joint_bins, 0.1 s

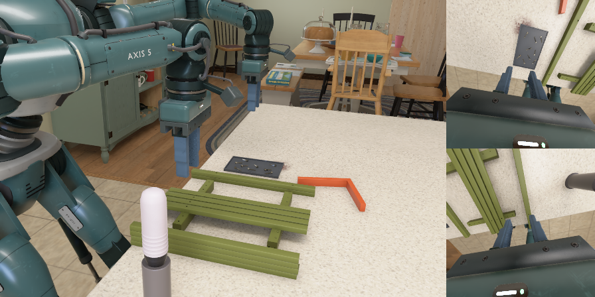R joints 91 35 -86 102 92 -94 67, 449 -122 170, 0 0 -100, 1 -100 0, 36. L joints 112 58 -114 101 100 -83 41, 459 306 171, 0 0 -100, 2 -100 0, 34. Torso joints 336. Base. Camera 698 -715 452, -28 89 -36, 95 31 2

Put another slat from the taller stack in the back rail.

127 129 127 129 127 129 128 77 128 128 128 128 128 128 128 79 128 128 128 128
